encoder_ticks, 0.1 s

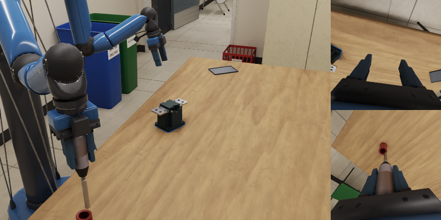R joints 35 43 74 0 -113 0, 562 -548 286, 4 -3 -100, 56 83 0, 35. L joints 39 -3 121 10 -105 -35, 384 415 172, 26 1 -96, 0 100 1, 68. Torso joints 736. Base. Camera 969 -1082 737, -32 83 -46, 94 35 -2
2444,2532,2895,2050,762,2043,35,2488,2010,3419,2157,851,1646,68,736,0,0,2048

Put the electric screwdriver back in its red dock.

2445,2531,2898,2050,759,2042,26,2489,2010,3419,2158,851,1645,68,736,0,0,2048
